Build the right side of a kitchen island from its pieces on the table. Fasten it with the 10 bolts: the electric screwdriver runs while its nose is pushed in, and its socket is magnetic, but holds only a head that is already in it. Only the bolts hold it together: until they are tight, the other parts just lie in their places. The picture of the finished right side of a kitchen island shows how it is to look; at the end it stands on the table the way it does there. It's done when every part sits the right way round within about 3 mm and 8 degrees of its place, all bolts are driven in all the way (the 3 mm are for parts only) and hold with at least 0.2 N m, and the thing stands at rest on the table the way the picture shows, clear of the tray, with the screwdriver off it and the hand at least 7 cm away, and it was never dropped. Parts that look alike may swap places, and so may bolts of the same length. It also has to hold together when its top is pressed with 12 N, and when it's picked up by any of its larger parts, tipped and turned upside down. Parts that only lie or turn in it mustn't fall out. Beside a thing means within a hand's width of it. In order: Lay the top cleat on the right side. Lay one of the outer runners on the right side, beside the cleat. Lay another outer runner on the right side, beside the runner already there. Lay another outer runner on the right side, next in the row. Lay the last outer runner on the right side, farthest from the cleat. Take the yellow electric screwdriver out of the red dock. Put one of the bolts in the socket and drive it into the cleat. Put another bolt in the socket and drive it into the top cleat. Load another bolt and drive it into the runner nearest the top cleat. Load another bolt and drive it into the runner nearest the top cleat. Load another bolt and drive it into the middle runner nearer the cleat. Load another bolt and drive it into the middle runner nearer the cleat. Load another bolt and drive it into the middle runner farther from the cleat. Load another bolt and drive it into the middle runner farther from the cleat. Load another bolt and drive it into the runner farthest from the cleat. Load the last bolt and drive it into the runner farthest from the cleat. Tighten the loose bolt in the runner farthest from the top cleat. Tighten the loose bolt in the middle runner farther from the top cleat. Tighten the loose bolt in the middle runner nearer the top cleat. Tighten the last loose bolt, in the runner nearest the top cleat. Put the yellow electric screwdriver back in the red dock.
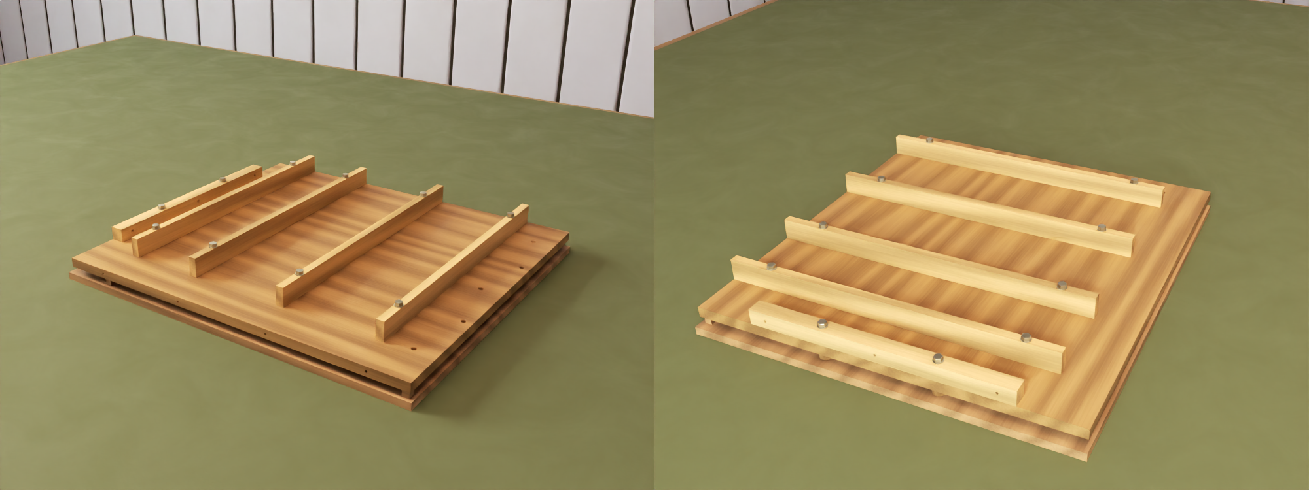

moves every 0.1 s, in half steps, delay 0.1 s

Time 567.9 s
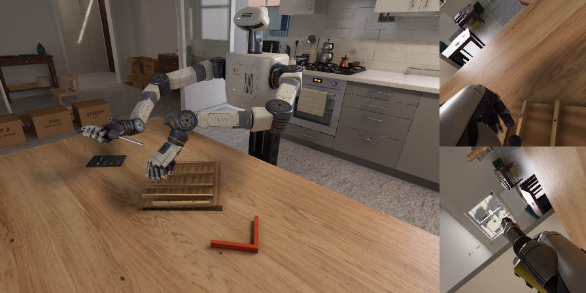C525 R384579468486424437450561438000t568594579i522552590m505545585r489542581l471547576e425570585 L450621439501600500576500565003t518466607i518440608m506456574r490460566l479461559e551573469

B499477484
B498460473
B498451467
B499453468
B500464476
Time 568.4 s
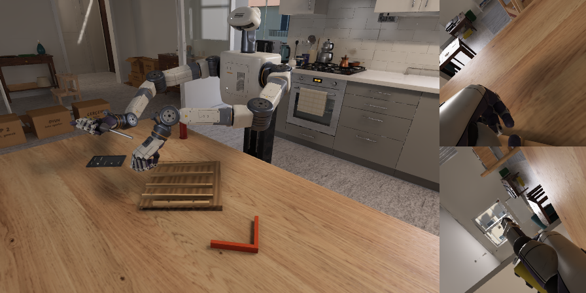C525 R363579493481424438445561442000t568594579i522552590m505545585r489542581l471547576e412570609 L427621459500600500581500559003t518466607i518440608m506456574r490460566l479461559e527573482

B501481488
B501489492
B501481486
B502465475
B503453467
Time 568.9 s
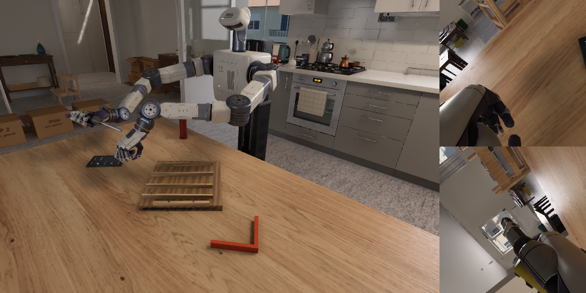C525 R351578509478424438442561446000t568594579i522552590m505545585r489542581l471547576e403570625 L412621472499600501584500555003t518466607i518440608m506456574r490460566l479461559e512573492

B504451465
B505459471
B504477484
hold
hold
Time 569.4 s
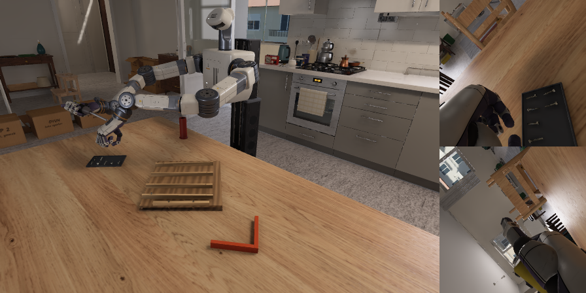C525 R326579544472424441437561451000t568594579i522552590m505545585r489542581l471547576e392570648 L384621500501600499589500546003t518466607i518440608m506456574r490460566l479461559e489573506

hold
hold
hold
hold
hold
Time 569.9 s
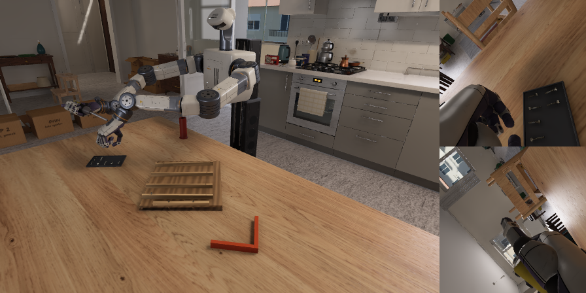C525 R328579542472424441437561451000t568594579i522552590m505545585r489542581l471547576e393570647 L385621499500600500589500547003t518466607i518440608m506456574r490460566l479461559e490573505

hold
hold
hold
hold
hold
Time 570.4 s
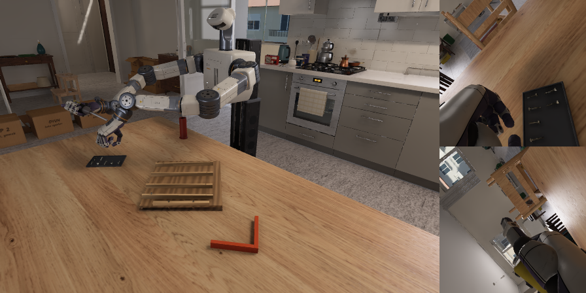C525 R328579541472424441437561451000t568594579i522552590m505545585r489542581l471547576e393570647 L385621499500600500589500547003t518466607i518440608m506456574r490460566l479461559e490573505

R500508500
R500530500
R498558499
R500580500
R501582498
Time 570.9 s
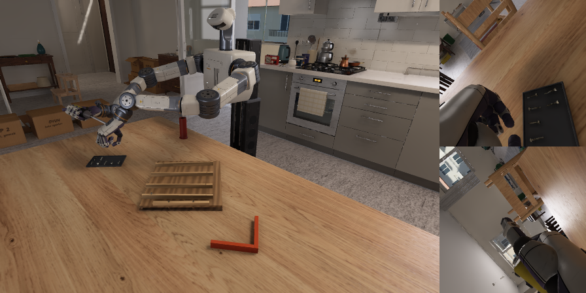C525 R327588541472424441437560451000t568594579i522551590m505545585r489542581l471547576e395576643 L385621499500600500588500547003t518466607i518440608m506456574r490460566l479461559e490573505

R502568501
R499542502
R499520502501502498500
hold
hold
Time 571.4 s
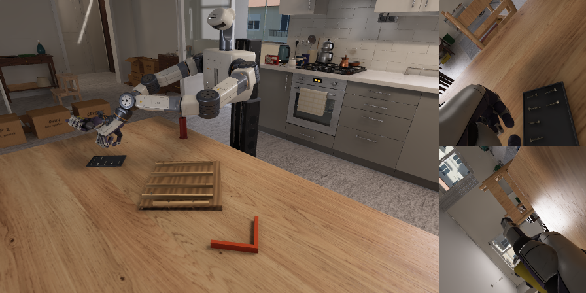C525 R327599542472424441437561451000t568594579i522551590m505545585r489542581l471547576e399582639 L385621499500600500588500547003t518466607i518440608m506456574r490460566l479461559e490573505

hold
hold
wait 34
R506502507502506496500 L494506504499504502500
R514510517502514490500 L482514509499508502500
R524518529506524483500e486502549 L468528516498516504500
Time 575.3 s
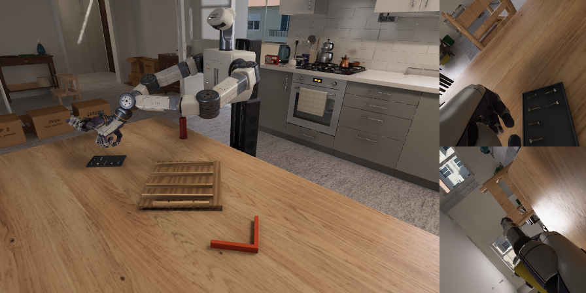C525 R328600543468425442437563454000t568594579i522551590m505545585r489542581l471547576e398582642 L384622499499600500590501545003t518466607i518440608m506456574r490460566l479461559e489574506

R533522539509534476500 L456538524497522505500
R539524544511540472500 L448548527497526505500
R544528547510542469500 L443552529498530508500
R542530548510544469500 L448552527498526508500
R540530547510544469500e501506503 L460552519497520505500
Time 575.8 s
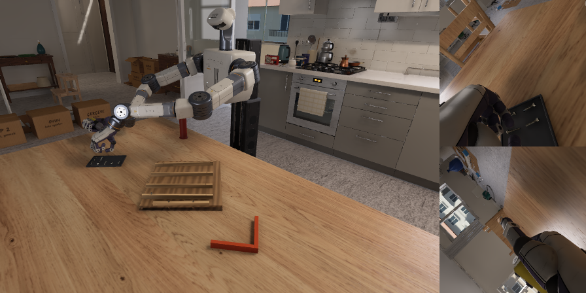C525 R336607554436440451442579479000t568594579i522551590m505545585r489542581l471547576e396584652 L372633505495600499597505525003t518466607i518440608m506456574r490460566l479461559e480579516

R538528546512544470500 L474544512498514504500
R540524543512542470500 L489536506
R532518537507536475500 L497522501
R525514527504528482500
R512508517501518489500
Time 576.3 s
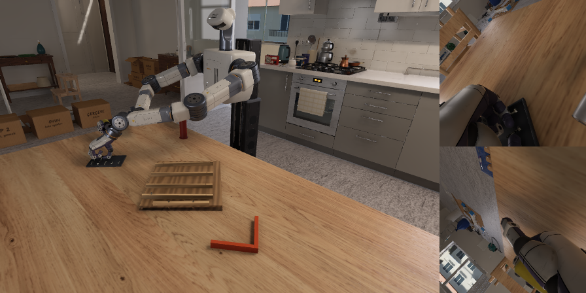C525 R343613564414459470457590502000t568594579i522551590m505545585r489542581l471547576e397586651 L368641507493600499598507519003t518466607i518440608m506456574r490460566l479461559e476581522

R506504507
R501500503499502497500
hold
R500498500
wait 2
L502500501
L502502501
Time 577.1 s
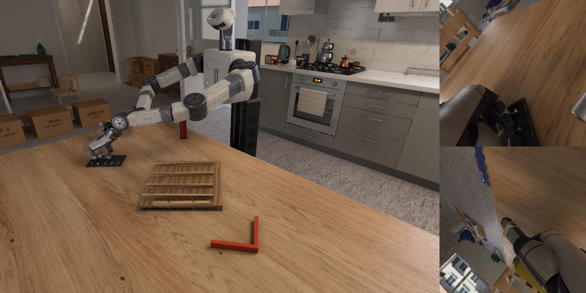C525 R344614565412461473459591504000t568594579i522551590m505545585r489542581l471547576e397586650 L368641507493600499598507519003t518466607i518440608m506456574r490460566l479461559e476581522

hold
L500504500
hold
L500504500
Lt500497499i500503499m500500499r500500499
Lt500495498i501505498m500500497r500500497l500500498
Lt500494497i501506497l501500497
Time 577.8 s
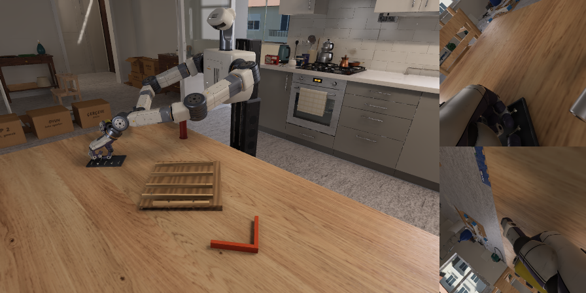C525 R344614565412461473459591504000t568594579i522551590m505545585r489542581l471547576e397586650 L369641507493600499598507519001t518465605i518441608m506456573r490460565l479461559e476582522

Lt501495498m500500497r500500497
Lm500500497r500500497l501499497
L500500500t500500501i500500501m500500497r500500497
L500502500t500499500i500502500m500500497r500500497l500500498
L500504500m500500497r500500497l500500498
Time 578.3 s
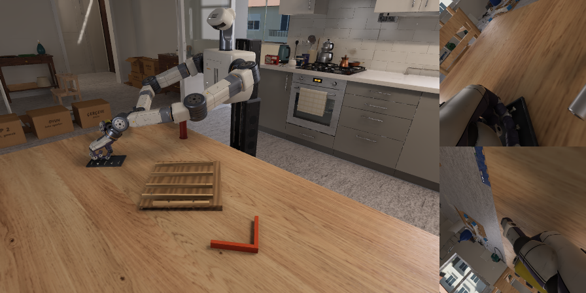C525 R344614565412461473459591504000t568594579i522551590m505545585r489542581l471547576e397586650 L369642507493600499598507519000t518460604i519445606m506456568r490460560l479460555e476582522

Lt500498500m500500497l500500498
Lt500499501i500501501m500500497r500499498l500499498
Lt500500501i500500501m500499499r500498500l500499499
Li500499501m500500501l500499501
Lt500501501m500500503r499499502l500500502
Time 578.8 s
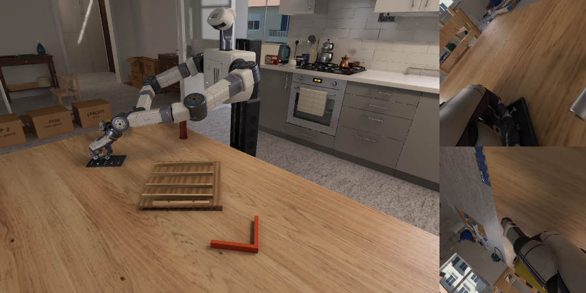C525 R344614565412461473459591504000t568594579i522551590m505545585r489542581l471547576e397586650 L368641507493600499598507519000t518460605i519446606m507456564r490459558l479460552e476582522

Lm500500504r499500503l500500503
Lt500499500i500501500m500500502r500500502
L502504501l501500500
Li500502500r500500499l500500499
Lt500498499i500502499m500500499
